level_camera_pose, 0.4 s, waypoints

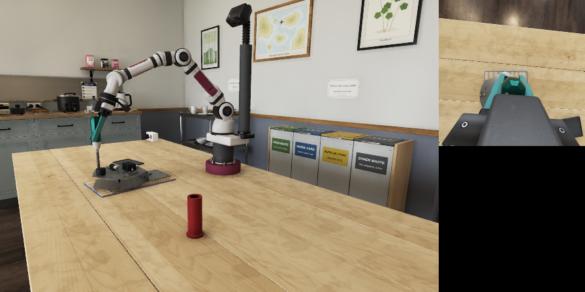R -482 174 1057, -32 91 -25, -61 0 79, 31. Camera 377, 0 19 98, 100 -1 0
R379543514468591475439500579031

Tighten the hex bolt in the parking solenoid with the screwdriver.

R379544514468591475439500579000
